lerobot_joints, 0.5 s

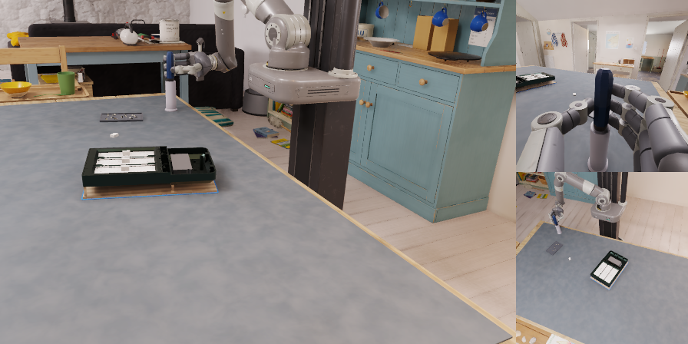R joints 74 55 -16 109 30 132 -125, 336 -389 159, 93 37 -3, 37 -93 0, 21, tips 0 -23 175, 30 22 177, 0 21 177, -30 21 178. Torso joints 704. Base. Camera 809 1403 490, -40 -84 -37, -91 41 5
{"j1.pos": 74.1, "j2.pos": 54.7, "j3.pos": -15.9, "j4.pos": 108.8, "j5.pos": 29.6, "j6.pos": 132.3, "j7.pos": -124.8, "grip.pos": 14, "thumb_x.pos": 0.0, "thumb_y.pos": -23.2, "thumb_z.pos": 174.6, "index_x.pos": 30.3, "index_y.pos": 21.9, "index_z.pos": 177.1, "middle_x.pos": 0.0, "middle_y.pos": 21.4, "middle_z.pos": 177.4, "ring_x.pos": -30.3, "ring_y.pos": 20.8, "ring_z.pos": 177.8, "t1.pos": 704.2, "forward.pos": 0.0, "left.pos": 0.0, "turn_left.pos": 0.0}

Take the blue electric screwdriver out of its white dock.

{"j1.pos": 74.2, "j2.pos": 51.4, "j3.pos": -16.2, "j4.pos": 110.1, "j5.pos": 28.7, "j6.pos": 132.9, "j7.pos": -123.2, "grip.pos": 4, "thumb_x.pos": 0.0, "thumb_y.pos": -5.3, "thumb_z.pos": 167.7, "index_x.pos": 30.3, "index_y.pos": 12.6, "index_z.pos": 174.3, "middle_x.pos": 0.0, "middle_y.pos": 12.1, "middle_z.pos": 174.5, "ring_x.pos": -30.3, "ring_y.pos": 7.7, "ring_z.pos": 172.9, "t1.pos": 704.4, "forward.pos": 0.0, "left.pos": 0.0, "turn_left.pos": 0.0}
